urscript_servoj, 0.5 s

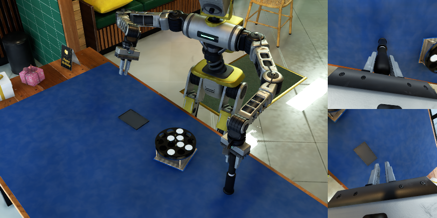R joints 76 73 -64 126 -106 87 -9, 427 -289 286, 42 -1 -91, 78 -50 37, 16. L joints 86 41 -89 47 -92 87 -7, 575 393 184, 0 1 -100, -23 -97 -1, 35. Torso joints 434. Base. Camera 1542 733 1280, -63 -44 -64, -57 82 -1
servoj([1.3315, 1.2712, -1.1203, 2.2030, -1.8429, 1.5200, -0.1533]) # right
rq_move(219) # right
servoj([1.4949, 0.7097, -1.5473, 0.8146, -1.5989, 1.5152, -0.1262]) # left
rq_move(175) # left
set_torso([0.434])
set_base([0.000, 0.000, 0.0000])

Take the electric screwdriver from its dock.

servoj([1.3309, 1.2730, -1.1203, 2.2037, -1.8428, 1.5186, -0.1538]) # right
servoj([1.5994, 0.7128, -1.5334, 0.8227, -1.5977, 1.6287, -0.1225]) # left
rq_move(198) # left
set_base([0.000, 0.000, -0.0002])
